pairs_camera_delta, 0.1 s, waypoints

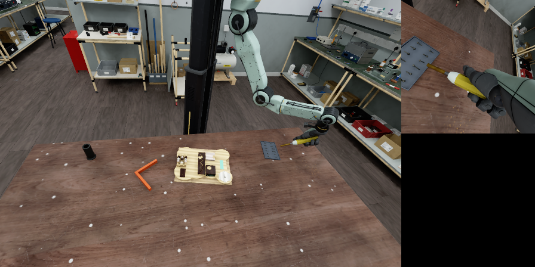R 640 101 1091, -4 96 26, 19 -25 95, 0, tips 78 115 95, 28 49 96, 8 42 78, -15 39 67. Base. Camera 1592, 9 -73 -68

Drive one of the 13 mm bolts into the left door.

position x=+0 y=-1 z=+0 rotation rx=+0.1 ry=+0.1 rz=-0.1 thumb thumb_x=+0 thumb_y=-1 thumb_z=+1 index index_x=+0 index_y=+0 index_z=-3 middle middle_x=-1 middle_y=+2 middle_z=-5 ring ring_x=-1 ring_y=+3 ring_z=-4 | base forward=+1 left=+0 turn_left=+0.1
